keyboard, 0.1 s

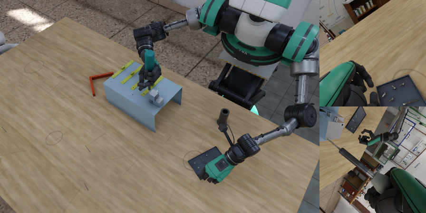R -72 698 647, -47 22 -86, 87 25 -42, 0, tips 16 49 121, 24 46 124, 5 37 119, -10 39 74, -22 37 71. L 181 969 436, -13 97 18, 81 0 59, 3, tips 18 -34 106, 18 -60 108, 6 -44 74, -10 -40 66, -22 -39 59. Base. Camera 1013, -1 78 62, 100 1 0

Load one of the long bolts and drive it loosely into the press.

R> a1 r2 w6 k3 l1 L> x1
